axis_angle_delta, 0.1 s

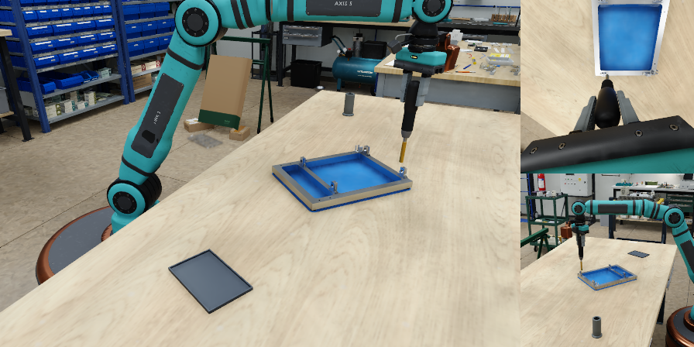R 862 122 239, -1 -1 -100, -82 57 0, 35. Base. Camera 826 -944 518, -30 85 -44, 94 33 0

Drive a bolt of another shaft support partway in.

position: 0.0 -0.1 -0.7; rotation: -0.40 -0.90 0.20 0.1; gripper: 0.0
base: 0.0 0.0 0.0
